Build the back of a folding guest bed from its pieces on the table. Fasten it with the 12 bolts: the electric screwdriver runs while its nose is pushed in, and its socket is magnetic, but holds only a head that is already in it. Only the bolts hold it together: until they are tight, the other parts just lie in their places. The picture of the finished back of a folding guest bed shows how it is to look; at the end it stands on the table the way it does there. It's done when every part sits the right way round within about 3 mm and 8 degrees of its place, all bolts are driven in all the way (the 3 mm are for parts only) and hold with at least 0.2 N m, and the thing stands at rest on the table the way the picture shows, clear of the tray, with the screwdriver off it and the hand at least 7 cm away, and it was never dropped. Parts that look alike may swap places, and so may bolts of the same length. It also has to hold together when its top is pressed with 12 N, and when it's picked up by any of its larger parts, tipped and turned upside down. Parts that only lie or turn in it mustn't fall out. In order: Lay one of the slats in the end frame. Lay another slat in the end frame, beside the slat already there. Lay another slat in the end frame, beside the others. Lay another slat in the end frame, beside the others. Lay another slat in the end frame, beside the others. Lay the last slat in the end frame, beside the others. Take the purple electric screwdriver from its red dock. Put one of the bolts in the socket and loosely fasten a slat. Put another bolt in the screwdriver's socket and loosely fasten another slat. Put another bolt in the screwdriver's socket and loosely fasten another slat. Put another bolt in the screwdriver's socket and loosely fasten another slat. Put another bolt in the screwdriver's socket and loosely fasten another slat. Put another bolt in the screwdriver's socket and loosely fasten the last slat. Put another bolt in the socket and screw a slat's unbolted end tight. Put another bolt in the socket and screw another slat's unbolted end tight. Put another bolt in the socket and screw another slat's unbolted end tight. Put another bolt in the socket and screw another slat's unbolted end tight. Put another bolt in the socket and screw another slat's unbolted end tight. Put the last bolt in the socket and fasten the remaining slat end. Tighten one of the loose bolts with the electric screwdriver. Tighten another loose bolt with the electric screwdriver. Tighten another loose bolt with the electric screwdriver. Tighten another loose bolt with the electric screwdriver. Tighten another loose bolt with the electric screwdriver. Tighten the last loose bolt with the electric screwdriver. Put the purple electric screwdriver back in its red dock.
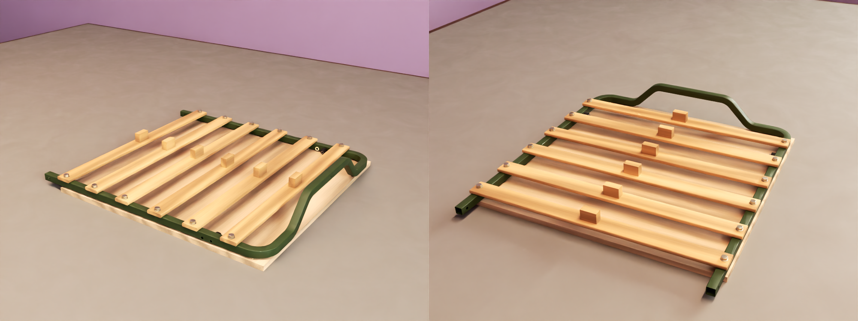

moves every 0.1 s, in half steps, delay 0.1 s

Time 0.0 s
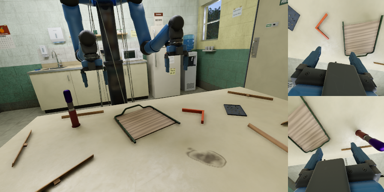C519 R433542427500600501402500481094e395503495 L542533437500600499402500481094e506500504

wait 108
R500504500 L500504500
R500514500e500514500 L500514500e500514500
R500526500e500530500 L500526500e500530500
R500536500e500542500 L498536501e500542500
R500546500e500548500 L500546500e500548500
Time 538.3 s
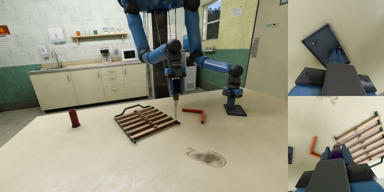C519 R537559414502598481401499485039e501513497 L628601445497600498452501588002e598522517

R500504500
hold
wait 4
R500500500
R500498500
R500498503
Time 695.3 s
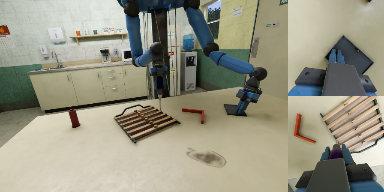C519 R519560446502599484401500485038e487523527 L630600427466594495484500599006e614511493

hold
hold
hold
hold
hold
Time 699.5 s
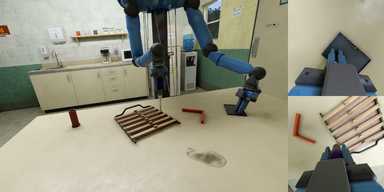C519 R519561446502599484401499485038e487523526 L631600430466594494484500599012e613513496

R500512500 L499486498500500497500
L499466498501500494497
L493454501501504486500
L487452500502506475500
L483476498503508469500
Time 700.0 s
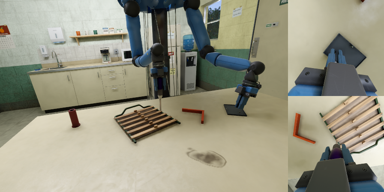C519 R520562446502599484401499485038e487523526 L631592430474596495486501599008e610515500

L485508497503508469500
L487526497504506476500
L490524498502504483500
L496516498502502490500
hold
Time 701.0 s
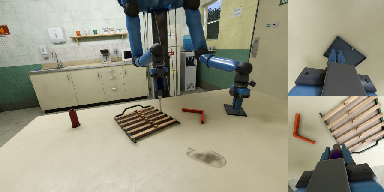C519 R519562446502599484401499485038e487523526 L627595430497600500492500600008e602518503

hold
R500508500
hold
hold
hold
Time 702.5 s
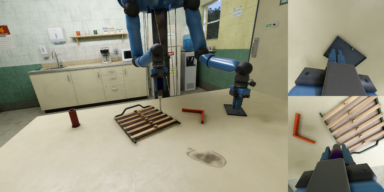C519 R519562446502599484401499485038e487523527 L627595430497600500492500600008e602518503

R500498500
R500498500
R500498500
hold
hold
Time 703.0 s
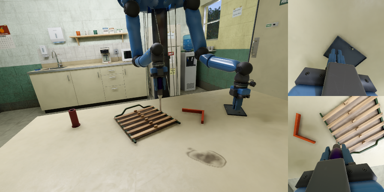C519 R519561446502599484401500484038e487523527 L627595429497600500492500600008e602518503

hold
hold
hold
hold
hold
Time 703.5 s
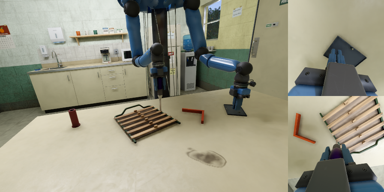C519 R519561446502599484401500485038e487523527 L627595429497600500492500600008e602518503

hold
R498500501
R494500499501500494500
R487500500501500489500
R480500501502500483500 L498500501
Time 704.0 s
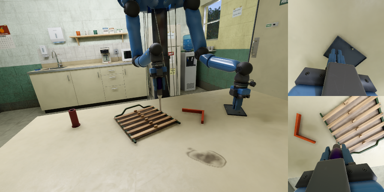C519 R518561445505599485401502485038e487523527 L627595429497600500492500600008e602518503

R476502499502500480500
R472502497504500476500
R469504497504500473500
R469504497503500472500
R469506497503500472500
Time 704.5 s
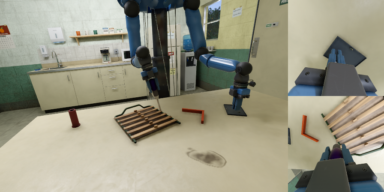C519 R511562445527595487404525485038e484523530 L627595429497600500492500600008e602518503

R472508497504500473500
R477506498503500479500
R486502499501500489500
hold
R498494501
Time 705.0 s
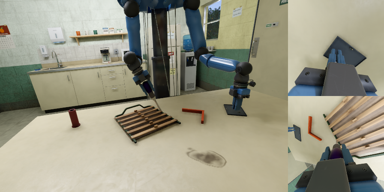C519 R505564444544589489410542486038e483523530 L627595429497600500492500600008e602518503

R497490500
R493486498
R492484496
R491482495
R493482495
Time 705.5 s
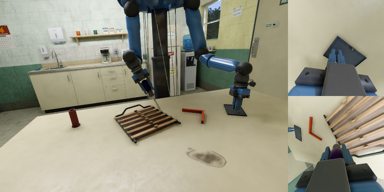C519 R503561443543589489410542486038e483523529 L627595430497600500492500600008e602518503

R497488497
R499494498
hold
hold
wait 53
R507496499499498498500 L503502500
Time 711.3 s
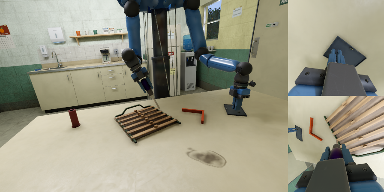C519 R503560442543589489410542486038e483523527 L627595429497600500492500600008e602518503

R522494492496496493500 L508510501500494500500
R543494483491492486500 L511518504500492500500
R561492473485486481500 L508520504500494500500
R575488469481482477500 L506518501
R581486467480482475500 L503516500499498498500
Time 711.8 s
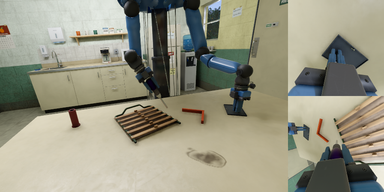C519 R514558438554583486417550475038e483523526 L629599430496600500487500599008e603517502

R581486469480482475500 L501512502
R575486472481482477500
R563488476483484480500 L500500500498500501492
R547490482487490485500
R530494489492494491500
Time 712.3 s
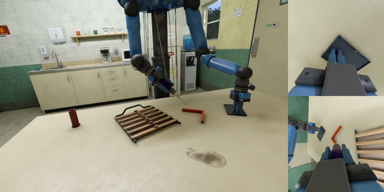C519 R534556431573567484435560454038e485522520 L629601430497600499487501599008e603517501

R512496495
hold
R500496500
hold
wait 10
L501492502
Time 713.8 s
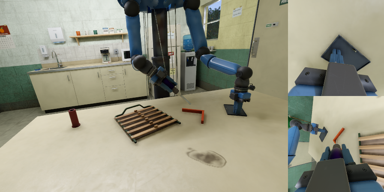C519 R537555429574565484437561452038e485522519 L629601430497600499487501599002e603517502

L498472501503496500500
L494464502504488499500
L485476504507478499500
L478490505508470501500
L477492503511466501500
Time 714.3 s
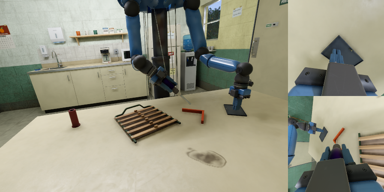C519 R537555429574565484437561452038e485522519 L627596431497600502474497597002e602518502

L476490502511466501500
L473490502511466501500
L474490503511466501500
L475488505511466501500
L474488503510464500500
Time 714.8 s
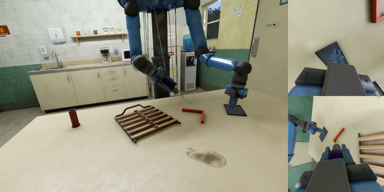C519 R537555429574565484437561452038e485522519 L620593431493599511445487582002e601517499

L474488503510464500500
L474488503511466501500
L474488500510466502500
L474488503511466501500
L474490503511466501500
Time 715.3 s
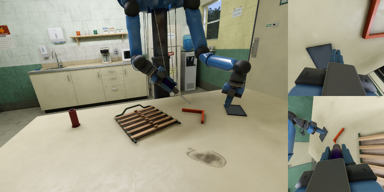C519 R537555429574565484437561452038e485522519 L613590431488598517421480558002e601516497

L474492503511466501500
L473490504511466501500
L473490502510466500500
L473492499510464500500
L473494502510464502500
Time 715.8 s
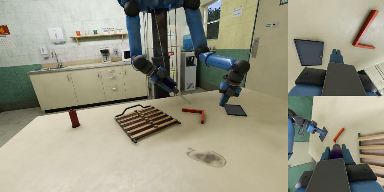C519 R537555429574565484437561452038e485522519 L605588432481596522407475526002e600515495

L476494502510466502500
L476494502511466501500
L473494502511466501500
L473496502510466500500
L473498502510466500500
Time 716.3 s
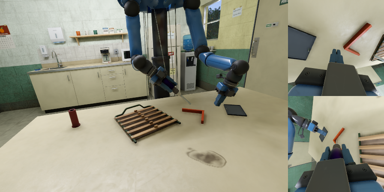C519 R537555429574565484437561452038e485522519 L598586432472593524404473491002e599515494

L473498502511464501500
L473498502510464502500
L474498500510466502500
L474498500511466501500
L473498499510466500500
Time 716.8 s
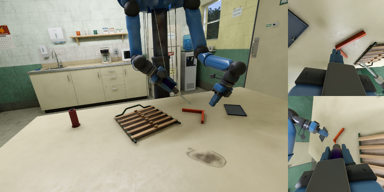C519 R537555429574565484437561452038e485522519 L591586432463590522413474457002e598515495

L472500500510466500500
L473502502511466501500
L473502502511464501500
L474502500510464500500
L473502499508466501500
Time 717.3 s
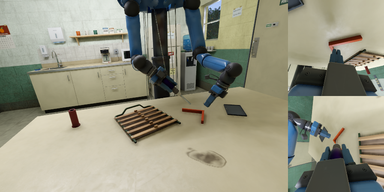C519 R537555429574565484437561452038e485522519 L583587432456588518433481428002e597516497

L474504500510466502500
L474504500511466501500
L476502499510466500500
L476502499510464500500
L474504500511464501500
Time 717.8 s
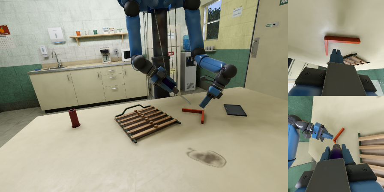C519 R537555429574565484437561452038e485522519 L576588431450586510460488409002e595518501

L475502498510466502500
L477502498508468501500
L479502499508470501500
L482500500508474501500
L487498500506480501500
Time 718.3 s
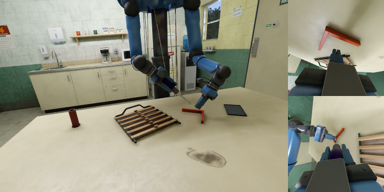C519 R537555429574565484437561452038e485522519 L570588430447585503490497401002e594519506

L493498501503488500500
hold
hold
L500500500
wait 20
L498498501
L494498502
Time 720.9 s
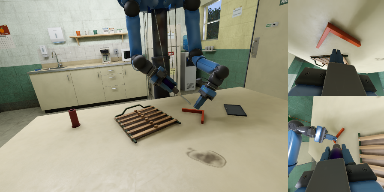C519 R537555429574565484437561452038e485522519 L568588430447585500498499400002e593520507

L490496503
L490492503
L491490502
L493490501
L494492499
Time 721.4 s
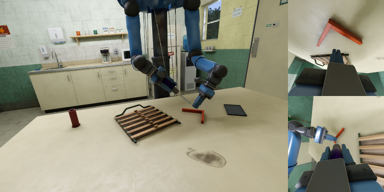C519 R537555429574565484437561452038e485522519 L566587431447585500498499400002e593520508

L496494501
hold
L497498503
L496496501
hold
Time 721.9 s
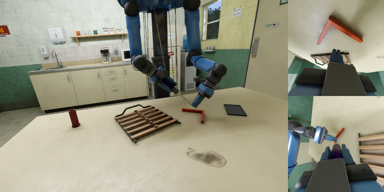C519 R537555429574565484437561452038e485522519 L565586431447585500498499400002e592520508

hold
L500500503
L498498504
L500498503
L500496500
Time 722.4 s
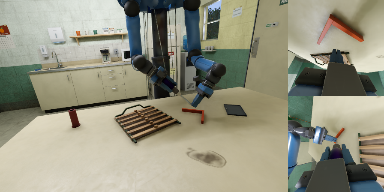C519 R536555429575565484437561452038e485522519 L564585431447585500498499400002e592520509

L500498497
L497500497
L497500500
L500498503
L500496503
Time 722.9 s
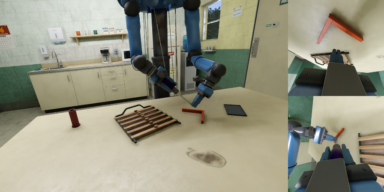C519 R536555429574565484437561452038e485522519 L564585431447585500498499400002e592520508

hold
R500500500499500498500 L500498500500500500500
R500500500503504497500
R500500500514514499500
R500500500523522499500 L498498501
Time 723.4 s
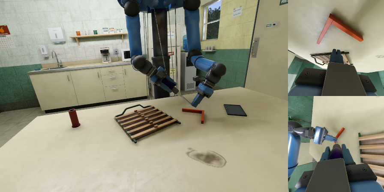C519 R536555429575565484436562455038e485522519 L564585431447585500498499400002e592520509

R498500501527526498500
R498500501527528498500
R500500500527528498500
R500500500527526498500
R498500501527526498500
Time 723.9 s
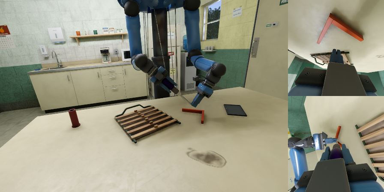C519 R536556429570569483429570489038e485522519 L564585431447585500498499400001e592520509

R498500501527528498500
R498500501527528498500
R498500501527526498500
R498500501527526498500
R497500503527526498500
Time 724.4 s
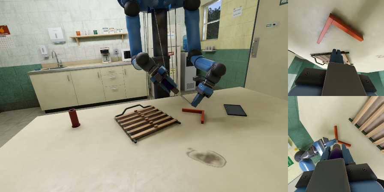C519 R536556429566573483431568526038e486522519 L564585431447585500498499400002e592520509

R497498503527526498500
R498498501520520499500
R501498502500500500500 L498498501
R500498500482482500500
R500498500479480499500
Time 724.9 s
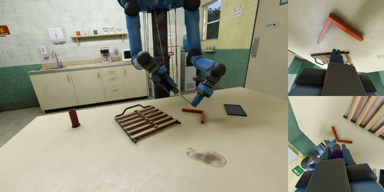C519 R535557429564575484436564542038e486522518 L564585431447585500498499400001e592520509

R501496502486486501500
R503496500493492501500
hold
hold
L500500500
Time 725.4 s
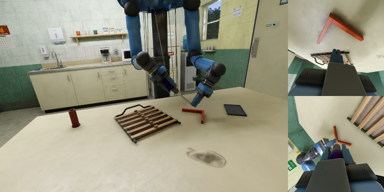C519 R536556429565574483432567530038e486522518 L564585431447585500498499400001e592520509

hold
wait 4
R498498501
hold
hold
hold
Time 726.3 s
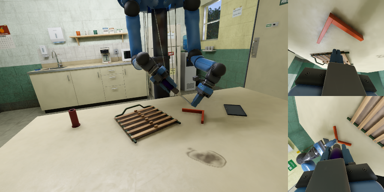C519 R535557429566574483432567530038e486522519 L564585431447585500498499400001e592520509

L500500500500500500514
L500500500500500500510
hold
hold
L507504502
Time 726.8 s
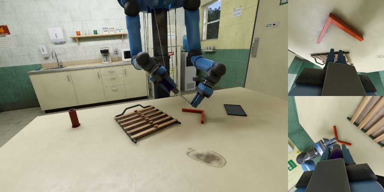C519 R535557429566574483432567530038e486522518 L564585431447585500498499400015e592520509

L524512504499502496500
R497494503 L546512506498504491500
R485488507498498504500 L573500510496510483500
R477486516497494513500 L592490515495514475504
R474490529497488521500 L604490516494516474500
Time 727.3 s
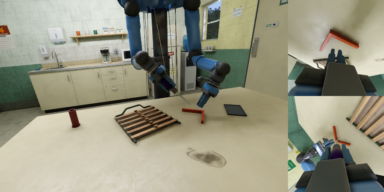C519 R533555430564575484430565529038e486522519 L577586433456590501492498400011e594520509

R475498536496484527500 L608494518494518471506
R475502536496482529500 L608504518494518471500
R475502536494482531500 L604516516494516471507
R475500536494482531500 L601526515494516471500
R474498537494482531500 L597530514496516473500
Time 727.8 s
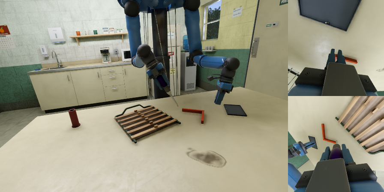C519 R526555439544589487412545513038e486523523 L605588438480598501476497403011e596521513

R474496537494482531500 L588532513495514475500
R474496537494482531500 L576530510495512478500
R475498539494482531500 L556522508496510483500
R476498538494482531500 L536512506498506488500
R477498535494484528500 L517504504
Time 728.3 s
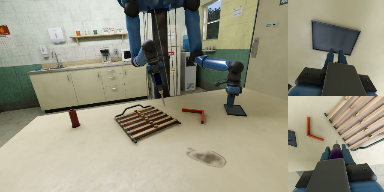C519 R518555449518597486402517495038e485523529 L625595441499600499465499406018e598521514

R479498528496486524500
R482498520498490517500
R489496512499494511500
hold
hold
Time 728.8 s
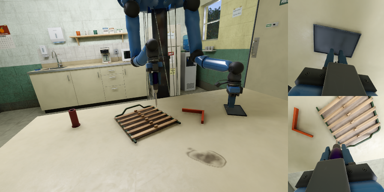C519 R514555455502599484401500485038e484523534 L626596441501600499465500406018e598521514

hold
hold
hold
hold
hold
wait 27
